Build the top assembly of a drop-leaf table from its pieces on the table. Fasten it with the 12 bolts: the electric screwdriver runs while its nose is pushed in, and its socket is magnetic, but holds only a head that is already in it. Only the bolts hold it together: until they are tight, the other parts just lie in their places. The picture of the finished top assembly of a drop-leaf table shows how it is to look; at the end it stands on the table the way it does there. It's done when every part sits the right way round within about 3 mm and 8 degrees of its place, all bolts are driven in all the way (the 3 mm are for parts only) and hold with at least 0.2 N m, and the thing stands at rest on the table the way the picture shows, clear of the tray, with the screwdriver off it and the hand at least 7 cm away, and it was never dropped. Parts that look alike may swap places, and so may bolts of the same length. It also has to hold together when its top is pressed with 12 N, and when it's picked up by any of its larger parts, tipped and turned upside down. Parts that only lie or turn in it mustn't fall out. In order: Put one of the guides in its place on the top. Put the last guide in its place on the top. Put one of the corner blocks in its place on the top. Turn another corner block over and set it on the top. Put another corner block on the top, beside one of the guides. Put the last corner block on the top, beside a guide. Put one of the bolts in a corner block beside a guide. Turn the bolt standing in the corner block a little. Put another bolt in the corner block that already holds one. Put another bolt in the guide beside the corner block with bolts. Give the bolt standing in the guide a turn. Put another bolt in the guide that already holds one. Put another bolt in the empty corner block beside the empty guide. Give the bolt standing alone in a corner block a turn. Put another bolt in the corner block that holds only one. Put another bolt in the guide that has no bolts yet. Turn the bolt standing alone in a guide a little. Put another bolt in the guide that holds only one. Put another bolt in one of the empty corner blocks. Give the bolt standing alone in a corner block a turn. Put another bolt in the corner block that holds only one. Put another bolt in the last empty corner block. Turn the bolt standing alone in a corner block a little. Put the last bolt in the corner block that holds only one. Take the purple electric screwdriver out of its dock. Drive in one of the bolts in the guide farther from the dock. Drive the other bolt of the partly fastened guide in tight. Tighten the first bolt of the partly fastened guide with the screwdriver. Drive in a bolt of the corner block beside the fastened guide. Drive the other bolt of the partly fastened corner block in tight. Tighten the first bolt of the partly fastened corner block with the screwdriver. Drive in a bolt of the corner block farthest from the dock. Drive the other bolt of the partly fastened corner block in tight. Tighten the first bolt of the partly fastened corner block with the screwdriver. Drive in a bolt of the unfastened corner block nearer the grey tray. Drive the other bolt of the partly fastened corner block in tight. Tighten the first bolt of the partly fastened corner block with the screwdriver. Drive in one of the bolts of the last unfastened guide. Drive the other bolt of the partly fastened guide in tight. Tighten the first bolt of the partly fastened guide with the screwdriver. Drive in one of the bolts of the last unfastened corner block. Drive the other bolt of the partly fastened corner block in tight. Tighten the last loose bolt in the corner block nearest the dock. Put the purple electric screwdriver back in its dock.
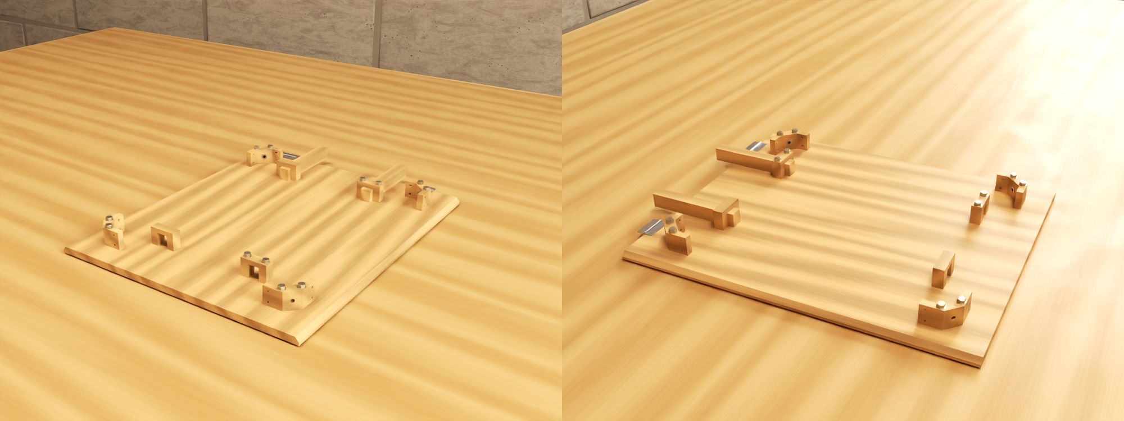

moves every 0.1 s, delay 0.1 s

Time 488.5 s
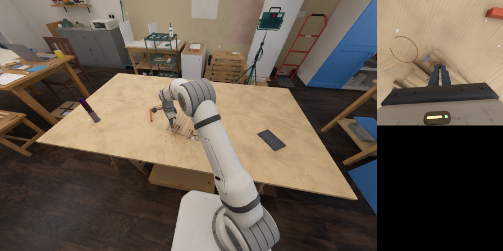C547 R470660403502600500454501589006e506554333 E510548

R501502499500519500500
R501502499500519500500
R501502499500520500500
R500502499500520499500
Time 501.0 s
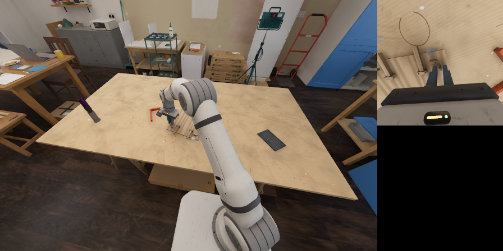C547 R470660404500600501410499544013e507554333 E510548

R499499499500480500500
R499499500500480500500
R499500500500480500500
R499500500500480500500
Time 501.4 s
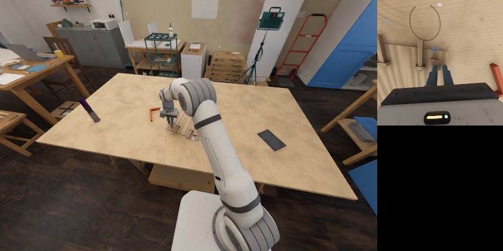C547 R470659404499600501402499520013e507554333 E510548

R499500500500480500500
R499500500500479500500
R499500500500479500500
R498500500500479500500
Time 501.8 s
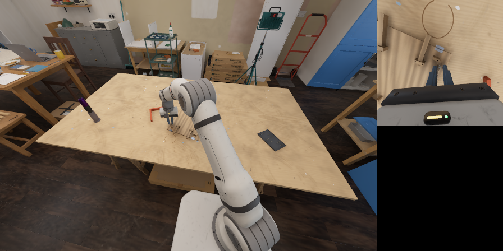C547 R469660404499600501400499491013e506554333 E510548

R499499500500480500500
R499500500500480500500
R500499500500486500500
R499500499500493500500
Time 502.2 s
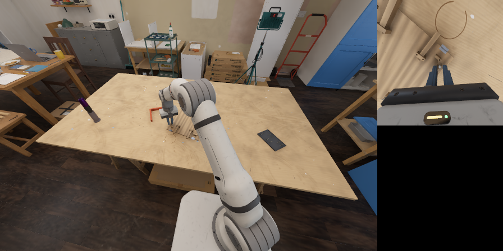C547 R469660404499600501408499460013e506554333 E510548

hold
R500500500
R501500500500500500487
hold
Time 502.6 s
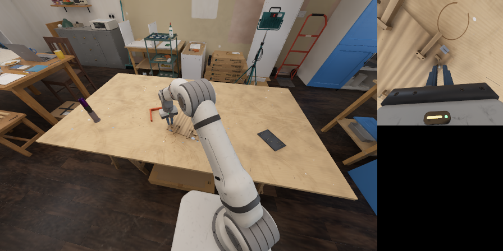C547 R469660404499600501410499457013e506554333 E510548

R500499500
hold
hold
hold
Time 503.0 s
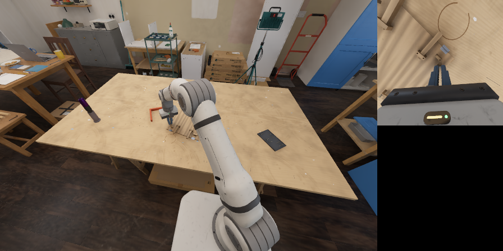C547 R469660404499600501410499457006e506554333 E510548

hold
hold
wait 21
R499500500501500499500
hold
